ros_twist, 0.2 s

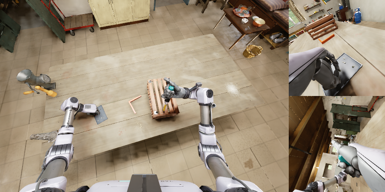R 391 -102 428, -62 64 46, 66 74 -14, 0, tips 69 94 79, 21 32 68, 5 29 61, -10 28 59, -27 39 71. L 367 416 30, -20 -5 -98, -24 97 0, 0, tips 15 -40 108, 21 -51 110, 5 -44 68, -12 -41 60, -27 -38 54. Base. Head 0 69. Camera 216 0 869, 36 0 -93, 0 -100 0

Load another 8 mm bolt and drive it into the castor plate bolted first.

right_twist: {linear: {x: -0.001, y: 0.014, z: -0.003}, angular: {x: 0.02, y: -0.03, z: 0.00}}
right_gripper: {position: 0.000}
right_thumb: {thumb_x: 0.000, thumb_y: 0.000, thumb_z: 0.000}
right_index: {index_x: 0.000, index_y: 0.000, index_z: 0.000}
right_middle: {middle_x: 0.000, middle_y: 0.000, middle_z: 0.000}
right_ring: {ring_x: 0.000, ring_y: 0.000, ring_z: 0.000}
right_little: {little_x: 0.000, little_y: 0.000, little_z: 0.000}
left_twist: {linear: {x: 0.007, y: -0.029, z: 0.015}, angular: {x: 0.00, y: 0.09, z: 0.09}}
left_gripper: {position: 0.000}
left_thumb: {thumb_x: 0.000, thumb_y: 0.000, thumb_z: 0.000}
left_index: {index_x: 0.000, index_y: 0.000, index_z: 0.000}
left_middle: {middle_x: 0.000, middle_y: 0.000, middle_z: 0.000}
left_ring: {ring_x: 0.000, ring_y: 0.000, ring_z: 0.000}
left_little: {little_x: 0.000, little_y: 0.000, little_z: 0.000}
cmd_vel: {linear: {x: 0.000, y: 0.000}, angular: {z: 0.00}}
head: {pan: 0.00, tilt: 0.00}
